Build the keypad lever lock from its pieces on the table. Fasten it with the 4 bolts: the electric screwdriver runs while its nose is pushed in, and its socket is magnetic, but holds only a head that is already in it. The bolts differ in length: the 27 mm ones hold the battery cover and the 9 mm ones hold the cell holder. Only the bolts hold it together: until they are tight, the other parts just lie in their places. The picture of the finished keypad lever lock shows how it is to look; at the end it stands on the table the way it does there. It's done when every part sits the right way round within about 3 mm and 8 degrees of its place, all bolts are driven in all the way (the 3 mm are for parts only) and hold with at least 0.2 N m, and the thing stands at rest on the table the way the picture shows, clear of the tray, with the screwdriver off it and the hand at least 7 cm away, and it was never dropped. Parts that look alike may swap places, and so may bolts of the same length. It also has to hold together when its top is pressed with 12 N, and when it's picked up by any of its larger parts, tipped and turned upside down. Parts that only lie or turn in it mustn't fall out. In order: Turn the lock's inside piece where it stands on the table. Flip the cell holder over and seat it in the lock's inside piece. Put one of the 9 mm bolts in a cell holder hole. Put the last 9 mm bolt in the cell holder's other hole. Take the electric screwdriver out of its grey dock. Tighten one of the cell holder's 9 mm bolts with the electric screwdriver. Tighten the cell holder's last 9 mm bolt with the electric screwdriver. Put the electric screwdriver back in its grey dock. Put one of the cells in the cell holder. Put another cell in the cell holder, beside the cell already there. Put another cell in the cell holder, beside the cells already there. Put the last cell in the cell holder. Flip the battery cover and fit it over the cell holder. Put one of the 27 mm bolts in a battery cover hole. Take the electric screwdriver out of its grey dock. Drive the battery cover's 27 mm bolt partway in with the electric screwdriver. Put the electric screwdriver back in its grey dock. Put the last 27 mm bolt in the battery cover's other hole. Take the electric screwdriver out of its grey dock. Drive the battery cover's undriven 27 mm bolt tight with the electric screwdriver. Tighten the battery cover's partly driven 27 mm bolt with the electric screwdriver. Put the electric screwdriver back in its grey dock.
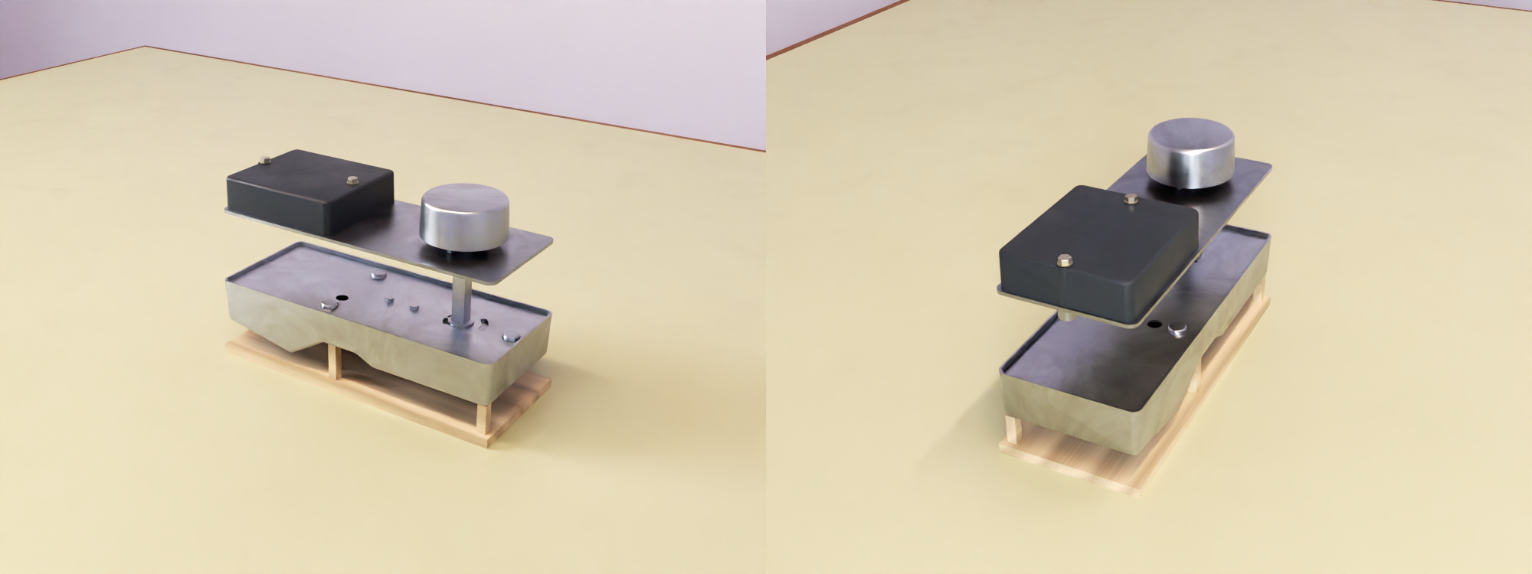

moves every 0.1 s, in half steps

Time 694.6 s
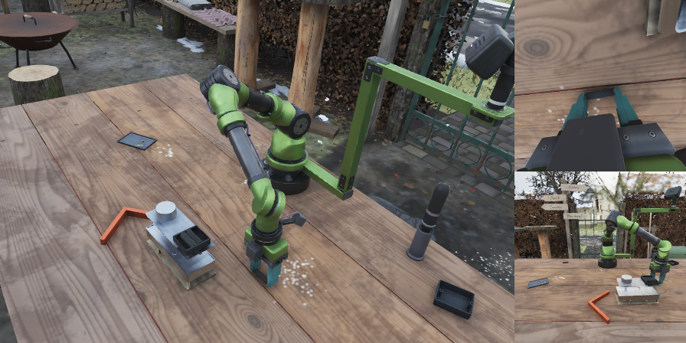C534 R518685414504600504433500574049e486593474

R500500500500500500490
R500500500500500500490
R500500500500500500490
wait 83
R500490500
R500474500
R494450502e501480518
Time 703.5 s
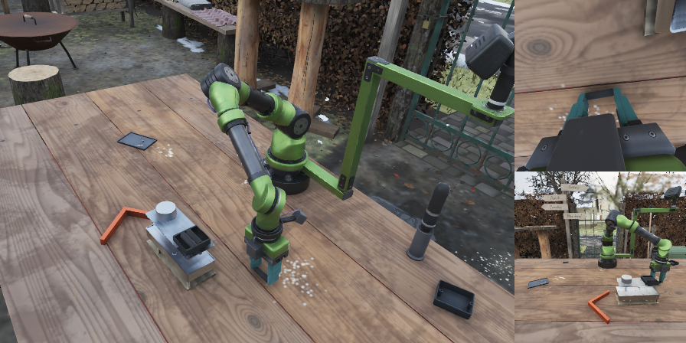C534 R518683414504600504433500575049e486591475

R486428502
R470418504
R454418506499500502500
R440426508499502502500e500470544
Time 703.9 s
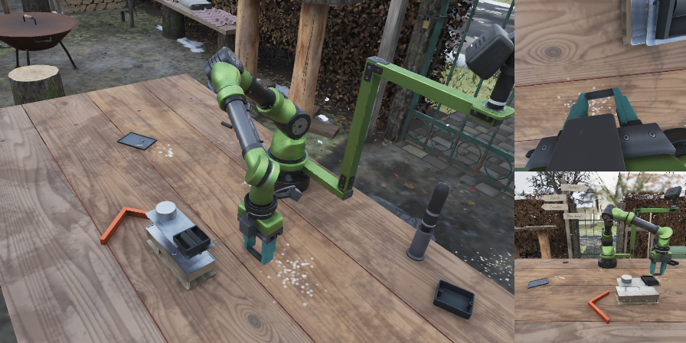C534 R514668415504600503433500574049e487583483

R428436511
R419446514501500502500
R412454514499500502500
R412468514497502503500
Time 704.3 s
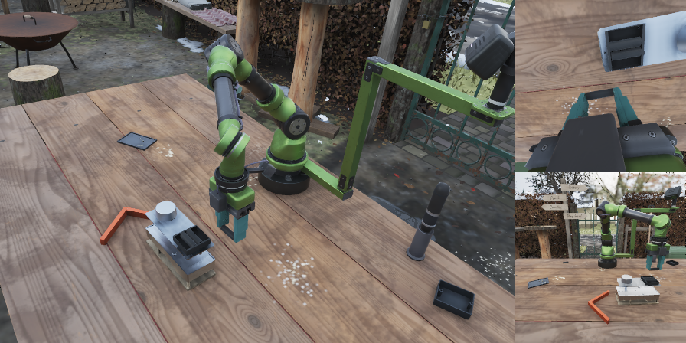C534 R495653417503600502434500575049e486579492

R416484513
R432498510499502502500e485510512
R458512507
R482514503499500502500
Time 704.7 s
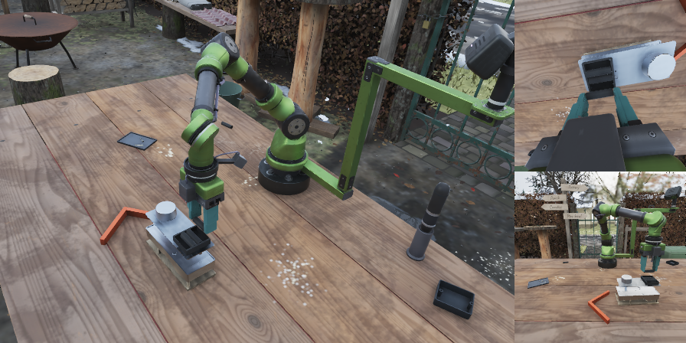C534 R481652420502600500435501576049e483580496

R494508500
R498502501501500502500
R500500500
hold
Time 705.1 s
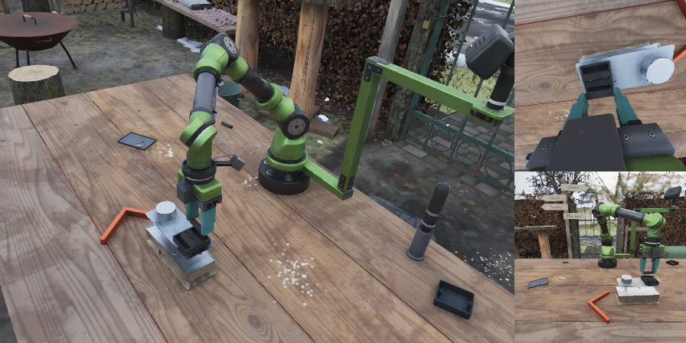C534 R480653420500600500435500576049e483581496

hold
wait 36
R500502500
R502508501508500506500
R505514505513500511500
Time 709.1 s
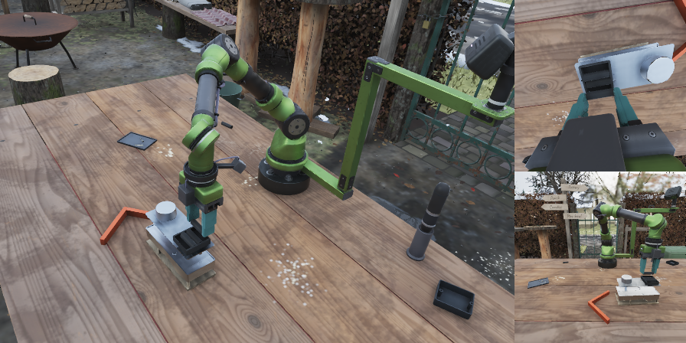C534 R480655420497600504435495576049e484581494

R505514503508500508500
R502514499
R501512498499500498500
R503508497496500495500
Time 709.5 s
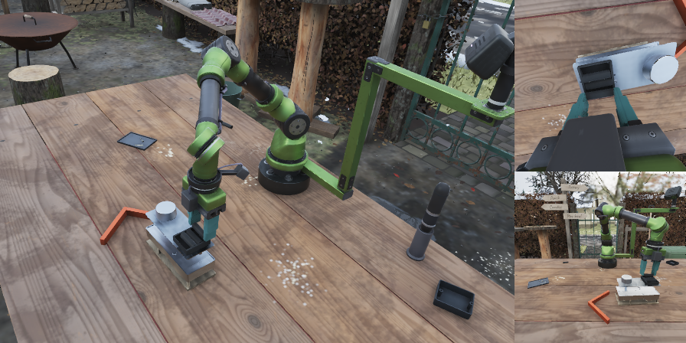C534 R481657420496600506435493576049e485581492

R502508499492500494500
R502508499490500492500
R502508499
R502508499497500497500
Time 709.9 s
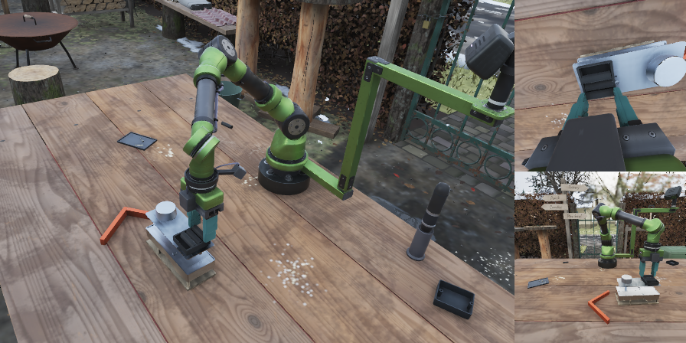C534 R481659420500600501435499576049e482582495

hold
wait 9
R501500498500498500514
R501500498500498500508
hold
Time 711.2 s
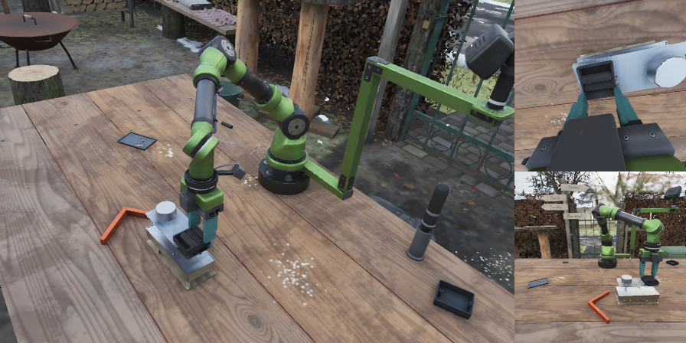C534 R481659420500600501434500575057e482582495

hold
R498500501
R501498498499500498497
hold
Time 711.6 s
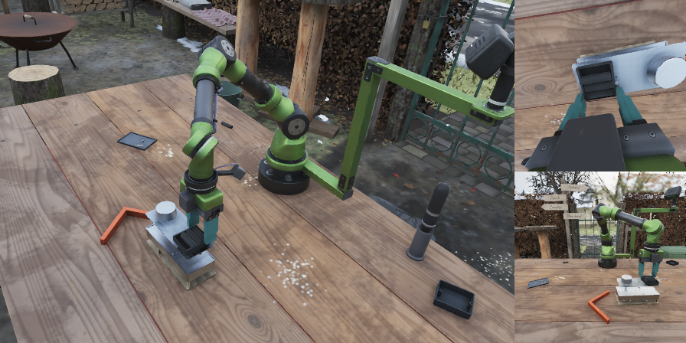C534 R481659420501600501435500576058e482582495

hold
R502500499498500501496
R502500499498500501509
hold
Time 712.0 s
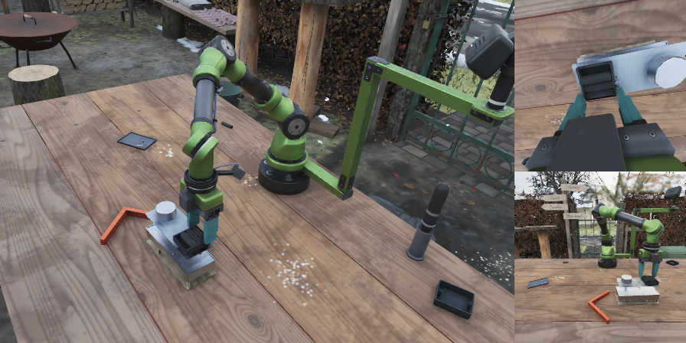C534 R481659420500600500435500576057e482582495

hold
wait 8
R501500498500500500514
R501500498500500500504
hold
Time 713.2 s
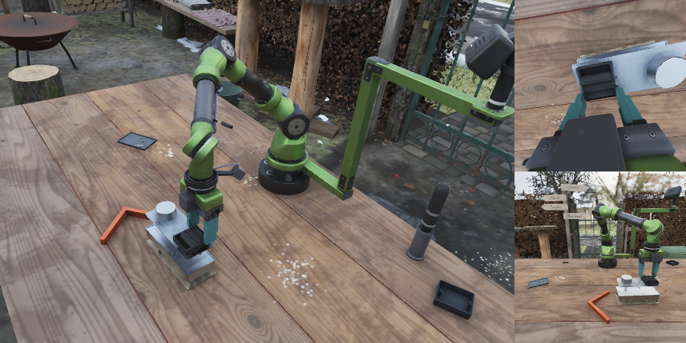C534 R481660420500600501435500576058e482582495

hold
hold
hold
hold
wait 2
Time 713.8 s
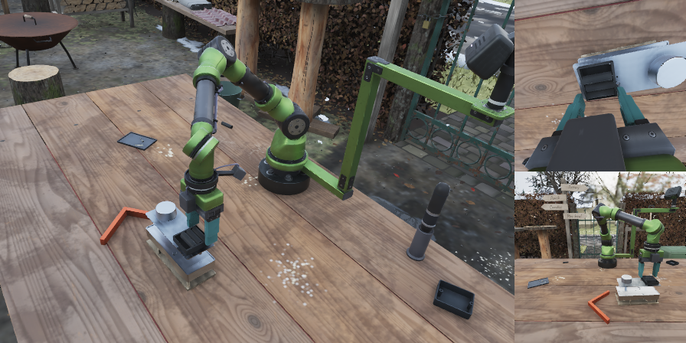C534 R481659420500600500435500576062e482582495

hold
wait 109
R498492501
R497474503500498500500e502496508
R483462513501498498500
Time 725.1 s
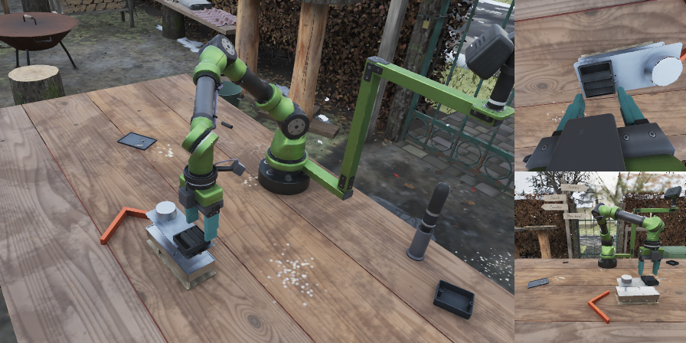C534 R480656420501600500434500575062e482582496

R457462532503498497500
R437468550501496498500
R428476561501496498500
R427484568e493496550
